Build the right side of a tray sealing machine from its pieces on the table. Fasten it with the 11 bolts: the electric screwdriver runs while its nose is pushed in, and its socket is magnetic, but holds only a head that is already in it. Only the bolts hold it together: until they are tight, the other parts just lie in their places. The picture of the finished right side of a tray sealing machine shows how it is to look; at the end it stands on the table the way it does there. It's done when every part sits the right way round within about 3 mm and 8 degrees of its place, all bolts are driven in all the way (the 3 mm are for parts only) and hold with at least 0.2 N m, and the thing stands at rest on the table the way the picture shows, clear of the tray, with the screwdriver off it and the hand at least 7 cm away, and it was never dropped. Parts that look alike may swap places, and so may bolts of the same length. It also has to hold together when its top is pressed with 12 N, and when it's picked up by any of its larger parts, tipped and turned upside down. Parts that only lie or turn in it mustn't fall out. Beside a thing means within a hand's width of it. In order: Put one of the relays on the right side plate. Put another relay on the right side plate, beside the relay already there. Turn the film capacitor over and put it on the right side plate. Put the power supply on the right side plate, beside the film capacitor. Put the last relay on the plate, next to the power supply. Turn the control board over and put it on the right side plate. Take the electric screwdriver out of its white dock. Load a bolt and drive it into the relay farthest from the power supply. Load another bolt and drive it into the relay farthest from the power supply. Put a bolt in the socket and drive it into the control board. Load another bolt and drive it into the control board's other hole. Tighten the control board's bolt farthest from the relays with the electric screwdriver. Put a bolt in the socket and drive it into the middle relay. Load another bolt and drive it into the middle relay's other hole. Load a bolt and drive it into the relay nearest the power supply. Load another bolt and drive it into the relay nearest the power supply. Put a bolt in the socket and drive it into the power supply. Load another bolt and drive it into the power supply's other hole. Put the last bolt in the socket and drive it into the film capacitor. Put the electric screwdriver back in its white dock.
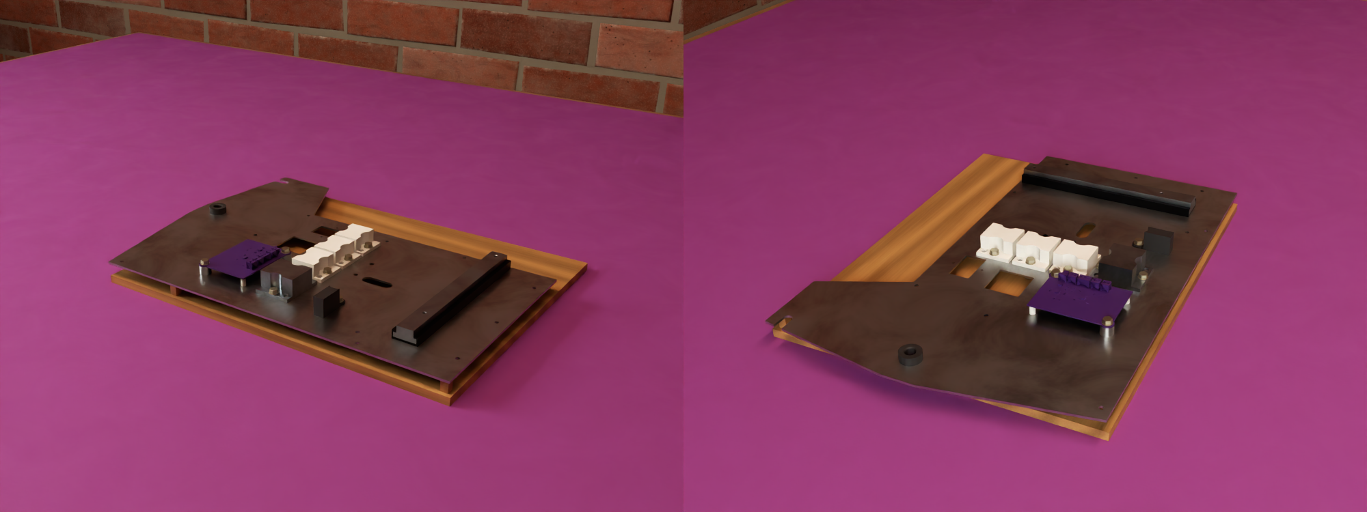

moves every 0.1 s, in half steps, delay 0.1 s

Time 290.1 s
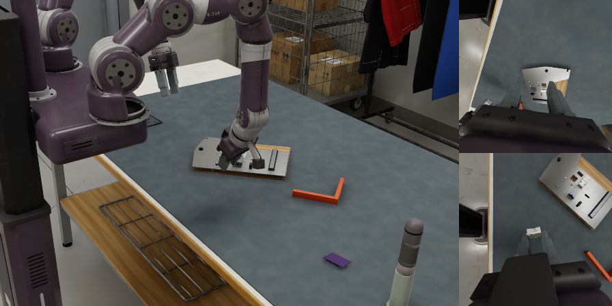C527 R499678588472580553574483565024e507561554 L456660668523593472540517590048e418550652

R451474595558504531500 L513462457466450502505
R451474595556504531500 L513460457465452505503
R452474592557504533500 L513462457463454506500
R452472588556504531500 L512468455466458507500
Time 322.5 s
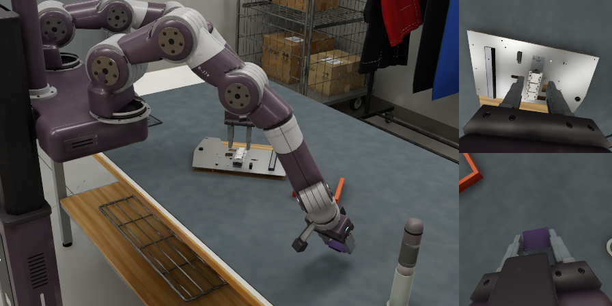C527 R570697526540582541575497434055e507596513 L511696648499600500401499516046e462592632

R473470532471466498500
R472488535469462499500
R471496533469462499500
R471498533469460499500
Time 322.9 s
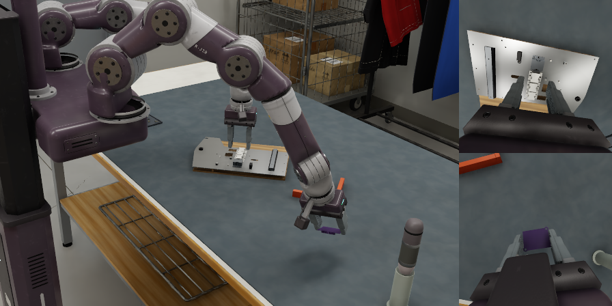C527 R564692534531590530590482460055e506583522 L511696648500600500401500516046e462592632

R471498533470460503500
R469496534471460504500
R469496534473460504500
R469496532474458505500
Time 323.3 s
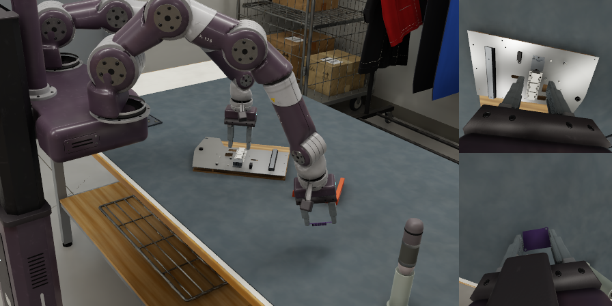C527 R559692540523595519597478490055e508579529 L511696648500600500401500516046e462592632

R469498532475458507500
R470498531476460509500
R471498533478458506500
R472496535483456497500
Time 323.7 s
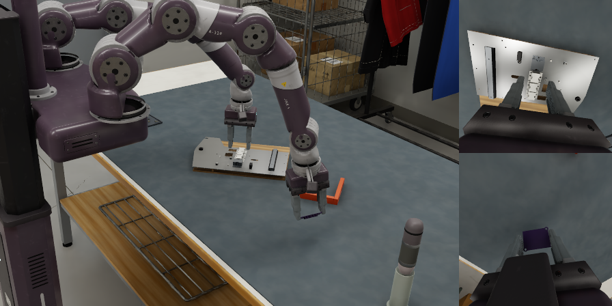C527 R552692548514599505595485529055e512573541 L511696648500600500401500516046e462592632

R475496536490456487500
R477494537495458480500
R478494539498458477500
R480494538497458475500
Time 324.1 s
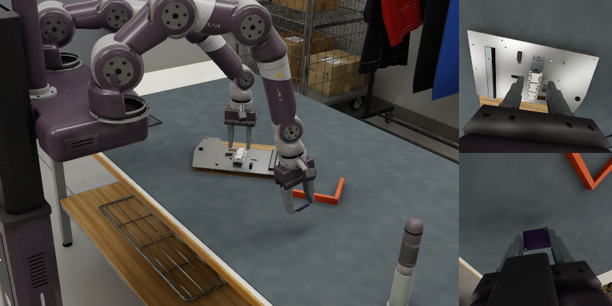C527 R548691556524597505580477555055e509571546 L511696648500600500401500516046e462592632

R481494540498460472500
R479492540498460472500
R476492539497458475500
R475494540496458478500
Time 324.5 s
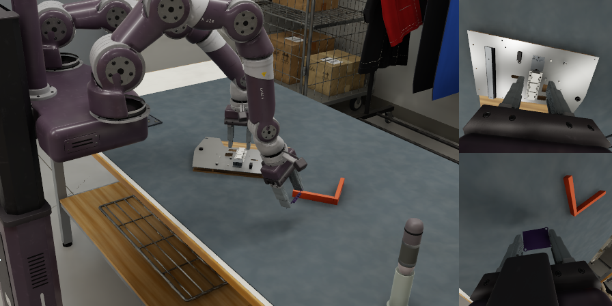C527 R543690565541590515549464580055e504570552 L511696648500600500401500516046e462592632

R470494545499454487500 L497486499
R463498550500446504500 L497466499
R462498552503442512500 L494440501499494498500
R462496551506442513500 L490416502497486497503
